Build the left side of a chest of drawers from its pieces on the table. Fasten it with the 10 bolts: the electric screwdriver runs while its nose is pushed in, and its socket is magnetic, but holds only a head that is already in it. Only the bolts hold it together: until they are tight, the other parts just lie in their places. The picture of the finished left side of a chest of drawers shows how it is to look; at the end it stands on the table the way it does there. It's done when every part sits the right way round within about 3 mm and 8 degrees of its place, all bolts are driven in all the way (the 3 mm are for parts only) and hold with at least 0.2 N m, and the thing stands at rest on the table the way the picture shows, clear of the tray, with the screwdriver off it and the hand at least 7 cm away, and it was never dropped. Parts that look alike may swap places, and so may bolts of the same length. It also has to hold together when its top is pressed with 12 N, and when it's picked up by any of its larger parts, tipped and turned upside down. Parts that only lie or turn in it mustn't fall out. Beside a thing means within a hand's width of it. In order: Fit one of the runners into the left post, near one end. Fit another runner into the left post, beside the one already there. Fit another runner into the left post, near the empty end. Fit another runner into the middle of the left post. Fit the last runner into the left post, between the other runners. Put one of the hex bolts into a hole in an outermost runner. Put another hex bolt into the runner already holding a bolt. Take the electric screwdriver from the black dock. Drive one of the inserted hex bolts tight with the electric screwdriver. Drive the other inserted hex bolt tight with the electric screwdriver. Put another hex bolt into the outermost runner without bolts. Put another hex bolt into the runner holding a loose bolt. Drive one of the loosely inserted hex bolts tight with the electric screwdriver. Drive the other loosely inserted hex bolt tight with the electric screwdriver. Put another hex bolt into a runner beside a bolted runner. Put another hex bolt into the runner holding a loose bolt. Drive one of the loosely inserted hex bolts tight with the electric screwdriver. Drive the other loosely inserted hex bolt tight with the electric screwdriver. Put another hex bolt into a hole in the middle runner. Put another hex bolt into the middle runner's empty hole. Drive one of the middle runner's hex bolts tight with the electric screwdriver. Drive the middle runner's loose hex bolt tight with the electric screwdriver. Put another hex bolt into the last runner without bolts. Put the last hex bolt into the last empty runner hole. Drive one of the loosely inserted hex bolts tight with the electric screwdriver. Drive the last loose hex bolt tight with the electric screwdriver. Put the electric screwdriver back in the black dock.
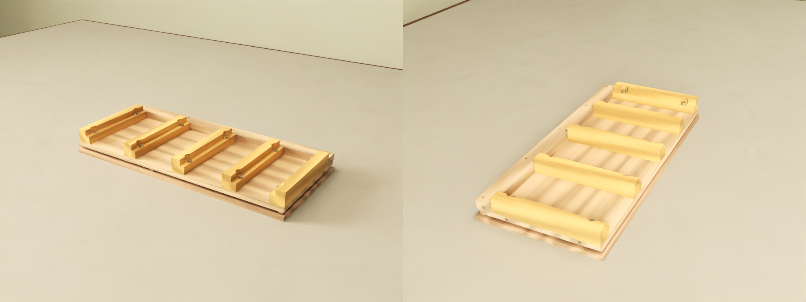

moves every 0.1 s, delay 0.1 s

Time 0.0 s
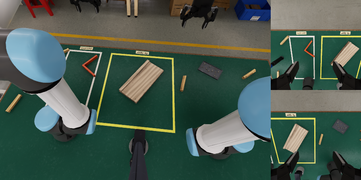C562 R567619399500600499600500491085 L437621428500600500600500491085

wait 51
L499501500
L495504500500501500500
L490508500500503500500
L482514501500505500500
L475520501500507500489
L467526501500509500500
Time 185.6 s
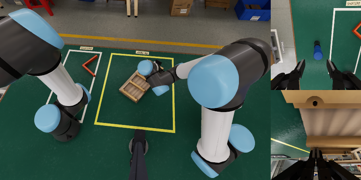C562 R539702397539576552420500560002 L334646390500600500600500491058

hold
hold
hold
hold
hold
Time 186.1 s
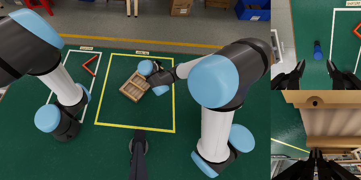C562 R539702397539576552420500560002 L334646390500600500600500491058

hold
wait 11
R500499500
R499499499
R499501499
R500503499
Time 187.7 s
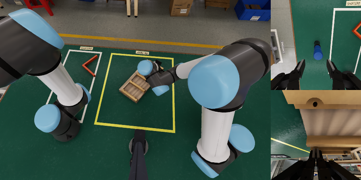C562 R539702397539576552420500560002 L334646390500600500600500491058

hold
R500502500
R500500500
hold
hold
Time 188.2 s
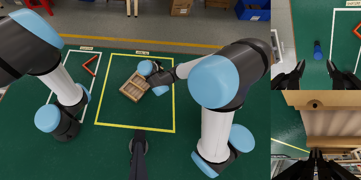C562 R539702397539576552420500560002 L334646390500600500600500491058

hold
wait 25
R500499501
R501499501
R501500501
R500503500
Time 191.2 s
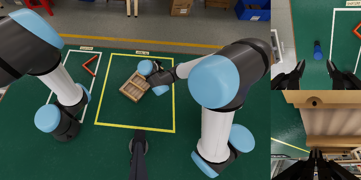C562 R539702397539576552420501560002 L334646390500600500600500491058

hold
R500500500
hold
hold
hold
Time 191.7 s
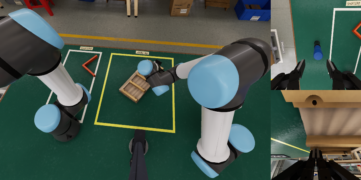C562 R539702398539576552420500560002 L334646390500600500600500491058

hold
hold
hold
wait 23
R500499499
hold
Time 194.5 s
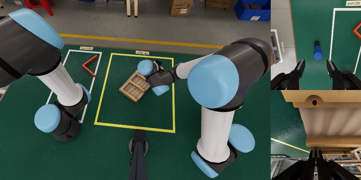C562 R539702397539576552420501560002 L334646390500600500600500491058

R500502500
R501504500
hold
R500501500
hold
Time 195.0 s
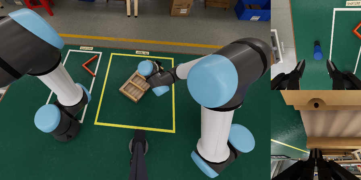C562 R540703397539576552420500560002 L334646390500600500600500491058

hold
hold
hold
hold
hold
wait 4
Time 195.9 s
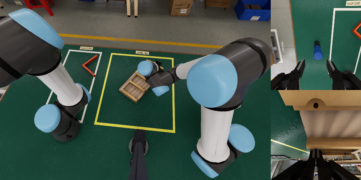C562 R539703397539576552420500560002 L334646390500600500600500491058

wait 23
R500500500500500500514
R500500500500500500508
hold
hold
hold
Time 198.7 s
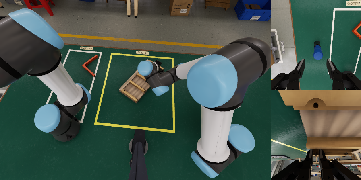C562 R539703397539576552420500560014 L334646390500600500600500491058

R500500499 L500502500
R499500499 L501505500
R498497498 L502510499
R497494497 L503514499
R496489496 L503519499
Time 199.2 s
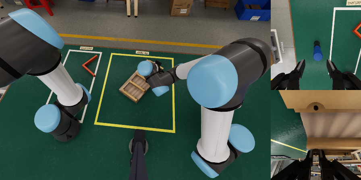C562 R539702397539576552420500560014 L335649390500600500600500491058

R497484496 L503522499
R495481494 L503524499
R493482490498500501495 L503524499
R489487485497500502500 L502521499
R485495480496500503500 L500516500
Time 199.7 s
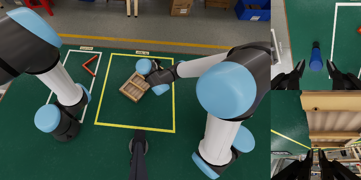C562 R536693392538577551420500560008 L337662389500600500600500491058

R483504478495500503500 L499511500
R484511480496500503500 L500508499
R488515485497500502500 L500504500
R495516492 L500502500500500500462
R498513497499500501500
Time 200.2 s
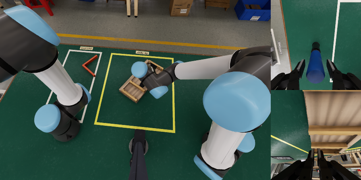C562 R529698382535581546420501559008 L336666389500600500600500491057

R500509499
hold
R500501500
hold
hold
hold
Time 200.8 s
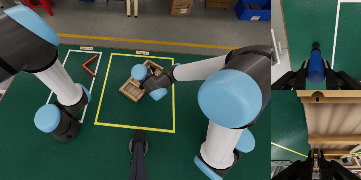C562 R528701382535582546420501560008 L336666389500600500600500491035

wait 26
L500500500
R500502500 L501496500
R500504501 L501491500
R501505501 L501481500
R501506501 L500471500
R500506500 L500463501
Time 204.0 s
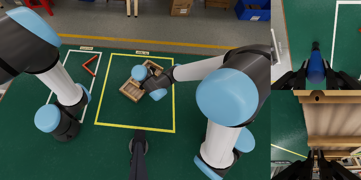C562 R529703382535582546420501560008 L337659389500600500600500491035

R500505500 L500458501
R500503501 L500456500
R501504501499500500500 L501456499
L506462500
L513469501
